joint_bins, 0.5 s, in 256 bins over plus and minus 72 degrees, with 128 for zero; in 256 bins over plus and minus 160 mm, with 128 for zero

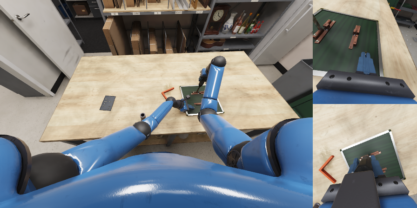R joints 19 36 84 3 -101 -8, 662 -399 176, 34 -6 -94, -17 -99 1, 37. L joints -40 34 44 59 -49 102, 493 -318 26, 1 -85 -53, -100 -2 0, 2. Torso joints 623. Base. Camera 96 -2 773, 52 -3 -85, -6 -100 0

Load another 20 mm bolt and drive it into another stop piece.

128 128 130 128 126 128 74 128 128 129 128 128 128 0 128 128 128 128
